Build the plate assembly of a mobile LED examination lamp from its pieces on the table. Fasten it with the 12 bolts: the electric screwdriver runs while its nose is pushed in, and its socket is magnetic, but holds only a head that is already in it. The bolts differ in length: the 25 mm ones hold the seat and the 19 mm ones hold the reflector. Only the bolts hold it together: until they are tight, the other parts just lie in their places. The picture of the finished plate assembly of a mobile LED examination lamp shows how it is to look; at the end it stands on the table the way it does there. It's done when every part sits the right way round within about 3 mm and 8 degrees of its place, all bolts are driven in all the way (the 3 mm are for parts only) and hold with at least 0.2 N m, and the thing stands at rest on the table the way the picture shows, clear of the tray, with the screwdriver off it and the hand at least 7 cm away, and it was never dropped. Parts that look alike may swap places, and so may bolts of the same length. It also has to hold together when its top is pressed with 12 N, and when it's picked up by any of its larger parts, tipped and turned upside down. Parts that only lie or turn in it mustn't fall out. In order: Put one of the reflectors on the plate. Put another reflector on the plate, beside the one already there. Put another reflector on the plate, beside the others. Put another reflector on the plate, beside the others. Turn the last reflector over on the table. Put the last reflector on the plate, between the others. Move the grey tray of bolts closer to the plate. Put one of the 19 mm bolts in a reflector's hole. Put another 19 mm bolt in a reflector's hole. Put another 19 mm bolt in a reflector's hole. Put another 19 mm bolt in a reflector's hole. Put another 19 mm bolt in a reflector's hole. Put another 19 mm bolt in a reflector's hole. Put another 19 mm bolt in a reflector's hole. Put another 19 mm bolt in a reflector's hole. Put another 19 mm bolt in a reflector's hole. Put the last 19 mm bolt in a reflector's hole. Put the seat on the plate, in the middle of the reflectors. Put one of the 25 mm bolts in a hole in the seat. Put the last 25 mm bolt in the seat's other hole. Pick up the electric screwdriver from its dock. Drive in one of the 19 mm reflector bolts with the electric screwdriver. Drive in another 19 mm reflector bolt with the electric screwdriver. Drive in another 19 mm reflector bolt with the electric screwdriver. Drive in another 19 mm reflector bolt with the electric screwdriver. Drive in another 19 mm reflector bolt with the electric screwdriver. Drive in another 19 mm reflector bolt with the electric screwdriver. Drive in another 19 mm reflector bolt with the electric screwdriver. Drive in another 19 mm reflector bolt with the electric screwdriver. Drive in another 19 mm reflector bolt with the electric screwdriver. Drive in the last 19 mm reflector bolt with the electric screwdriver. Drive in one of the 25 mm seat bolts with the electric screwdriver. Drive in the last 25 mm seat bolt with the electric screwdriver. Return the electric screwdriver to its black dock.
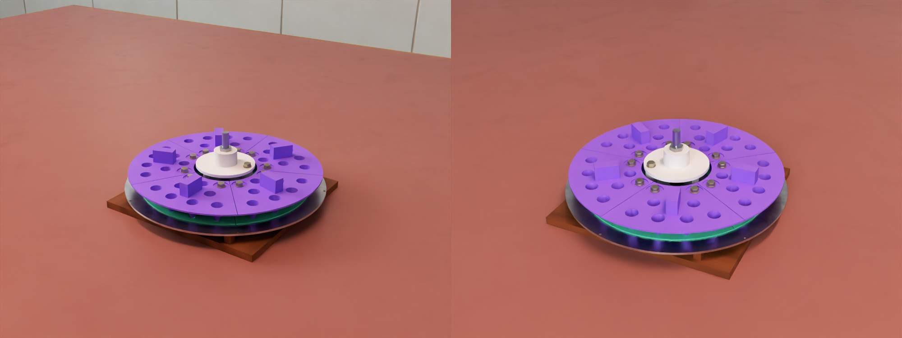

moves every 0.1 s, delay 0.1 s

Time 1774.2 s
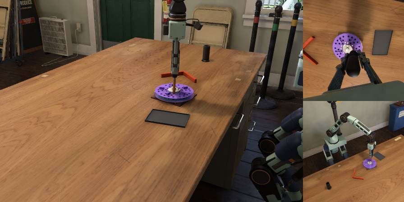C525 R522587526500600501497501400032e602480529

hold
hold
hold
hold
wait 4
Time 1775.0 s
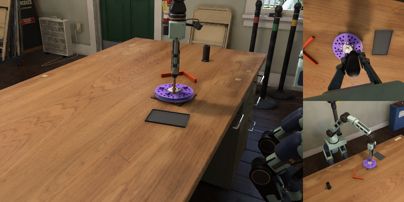C525 R522587526500600501497501400032e602480529

hold
hold
hold
hold
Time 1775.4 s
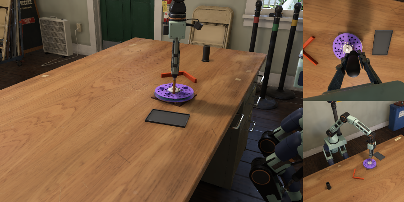C525 R522587526500600501497501400032e602480529

hold
hold
hold
hold
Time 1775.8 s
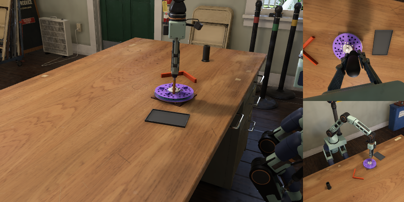C525 R522587526500600501497501400032e602480529

hold
hold
hold
hold
hold
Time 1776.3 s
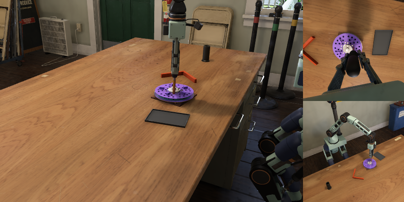C525 R522587526500600501497501400032e602480529

hold
hold
hold
hold
hold
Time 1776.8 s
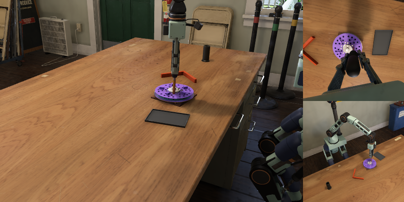C525 R522587526500600501497501400032e602480529

hold
hold
hold
hold
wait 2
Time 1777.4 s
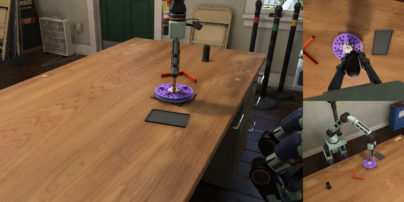C525 R522587526500600501497501400032e602480529

hold
hold
hold
hold
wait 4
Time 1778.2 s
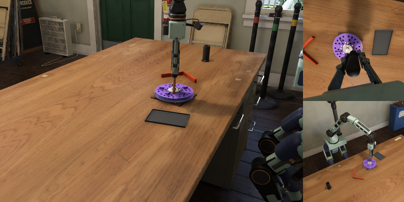C525 R522587526500600501497501400032e602480529

hold
hold
hold
hold
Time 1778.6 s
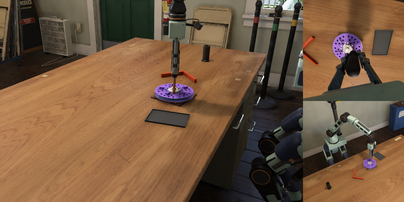C525 R522587526500600501497501400032e602480529

hold
hold
hold
hold
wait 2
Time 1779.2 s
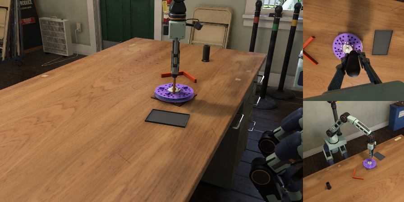C525 R522587526500600501497501400032e602480529

hold
hold
hold
hold
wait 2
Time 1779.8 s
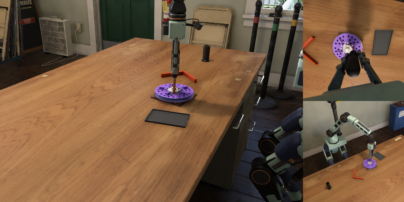C525 R522587526500600501497501400032e602480529

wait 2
R500501500
R503501497503500503500
R507501493506500506500
R510501491509500510500
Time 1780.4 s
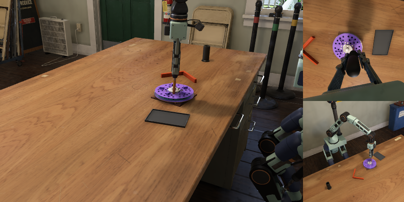C525 R524587524492599508496508400032e606477526

R512503489511500511500
R513503489511500512500
R513505489511500511500
R511504490508500508500
